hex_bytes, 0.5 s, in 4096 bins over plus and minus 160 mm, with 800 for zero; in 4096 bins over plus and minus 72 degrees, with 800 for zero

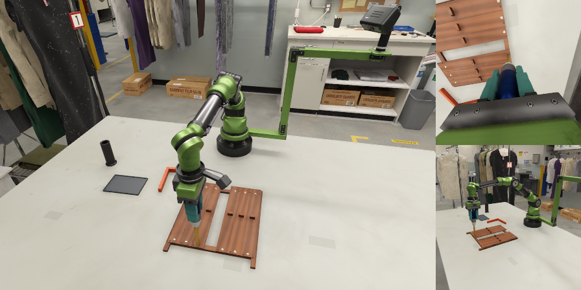R -71 529 462, 1 100 -2, -21 -2 -98, 34. Camera 691, -1 56 83, 100 2 0

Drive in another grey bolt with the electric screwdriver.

7EA821759800800800BE5
